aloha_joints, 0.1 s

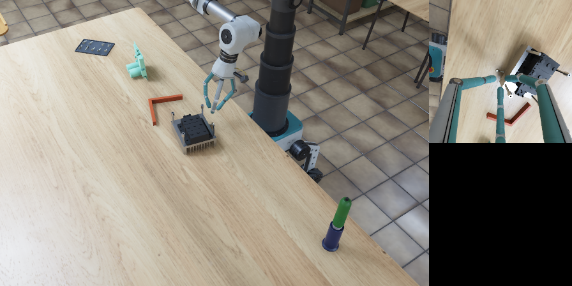R joints 53 0 -96 94 40 -93 108, 438 184 80, 23 -4 -97, 96 -19 23, 22, tips 0 -18 199, 15 9 199, -15 9 199. Torso joints 483. Base. Camera 1089 1191 1141, -38 -58 -72, -84 54 1
[0.922, -0.008, -1.667, 1.647, 0.691, -1.615, 1.886, 0.13, 0.000, -0.018, 0.199, 0.015, 0.009, 0.199, -0.015, 0.009, 0.199, 0.483, 0.000, 0.000, 0.000]

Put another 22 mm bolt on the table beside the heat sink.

[0.946, 0.058, -1.587, 1.770, 0.734, -1.706, 1.946, 0.13, 0.000, -0.018, 0.199, 0.015, 0.009, 0.199, -0.016, 0.010, 0.199, 0.483, 0.000, 0.000, 0.000]
